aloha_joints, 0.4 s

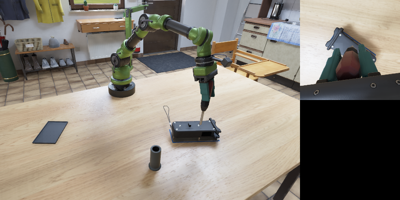R joints 24 39 -16 58 -9 80 143, 504 -305 227, 27 -12 -96, -41 -91 0, 34. Camera 453 -982 584, -22 83 -52, 96 28 3
[0.417, 0.683, -0.272, 1.010, -0.156, 1.391, 2.502, 0.36]

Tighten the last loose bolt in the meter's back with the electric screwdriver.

[0.371, 0.832, -0.288, 0.771, -0.184, 1.497, 2.568, 0.00]
